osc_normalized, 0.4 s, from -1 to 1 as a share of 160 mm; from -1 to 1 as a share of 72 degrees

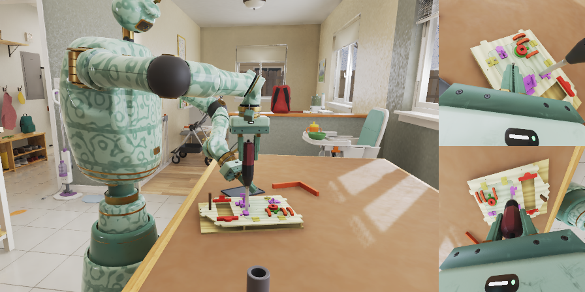R 496 -147 204, 0 1 -100, -96 -27 0, 34. L 511 -51 66, 70 -40 -59, -45 -89 7, 2. Base. Camera 536 -992 410, -15 97 -20, 99 15 0

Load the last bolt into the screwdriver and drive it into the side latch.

[0.000, 0.000, 0.000, 0.000, 0.000, 0.000, 0.56, 0.136, -0.079, -0.127, 0.021, -0.028, -0.027, 1.00, 0.000, 0.000, 0.000]
